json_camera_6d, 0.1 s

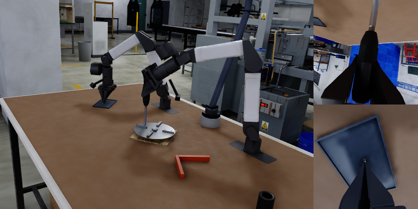R -304 -16 1640, -6 94 32, -94 -16 29, 1. L -51 -45 1243, -81 46 36, -25 28 -93, 29. Camera 531, 6 -95 -31
{"right": {"position": [-0.304, -0.016, 1.640], "rotation": [-0.327, 0.286, -0.901, -0.943, -0.161, 0.291], "gripper": 0.001}, "left": {"position": [-0.051, -0.045, 1.243], "rotation": [0.527, 0.842, 0.117, -0.246, 0.283, -0.927], "gripper": 0.029}}

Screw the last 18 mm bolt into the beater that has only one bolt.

{"right": {"position": [-0.304, -0.016, 1.640], "rotation": [-0.325, 0.285, -0.902, -0.944, -0.159, 0.290], "gripper": 0.000}, "left": {"position": [-0.051, -0.044, 1.244], "rotation": [0.528, 0.841, 0.116, -0.245, 0.282, -0.928], "gripper": 0.018}}
